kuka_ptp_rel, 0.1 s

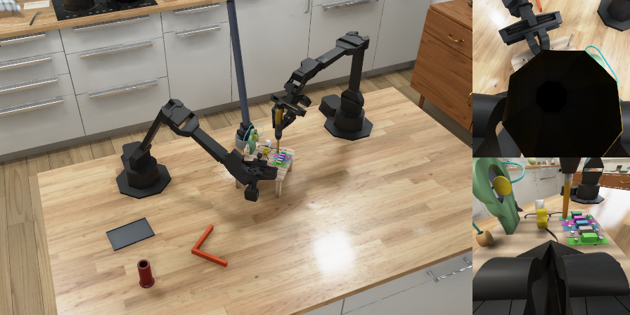R joints 41 31 92 67 82 55, 267 -43 108, -67 63 -40, 67 74 3, 0. L joints 69 2 93 1 55 -2, 225 31 226, 16 -47 -86, -94 -34 1, 28. Camera 1589 -671 1310, -73 28 -63, 37 93 -1

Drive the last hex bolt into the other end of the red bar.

L: PTP_REL {A1 0.00, A2 0.00, A3 0.04, A4 0.00, A5 -0.05, A6 0.00}
L: GRIP(22.6)
